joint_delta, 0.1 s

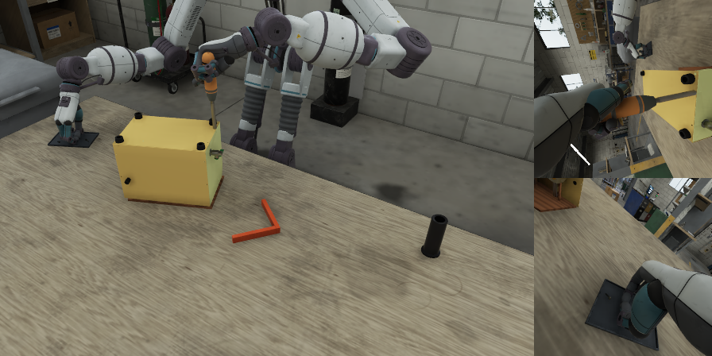R joints 28 21 8 90 35 -71 -25, 696 -400 1, 0 0 -100, 95 30 0, 0, tips 24 50 133, 28 66 134, 9 55 83. L joints 52 55 -35 118 66 -40 -69, 729 180 352, 87 -6 -49, 6 100 -3, 0, tips 84 -118 98, 31 -39 88, 7 -40 74. Torso joints 523. Base. Camera 1609 871 856, -71 -39 -58, -48 88 0

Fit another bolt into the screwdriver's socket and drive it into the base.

R502502499505499494504500t501503498i500498499m500500501 L495500500499496508496500t499500501i501499493m500494496 B500500500
